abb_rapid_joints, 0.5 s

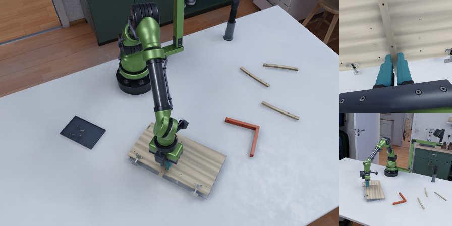R joints 2 34 -10 95 -9 61 23, 449 -74 70, 0 0 -100, 81 59 0, 11. Camera 854 -260 967, -53 26 -81, 45 90 0
MoveAbsJ [2.1,34.0,-9.8,94.8,-9.3,60.6,22.8], vmax, fine, tool0;
g_MoveTo 11.1;

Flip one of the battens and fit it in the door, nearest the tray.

MoveAbsJ [5.2,21.3,-12.4,110.8,-9.9,55.6,19.5], vmax, fine, tool0;
g_MoveTo 0.0;
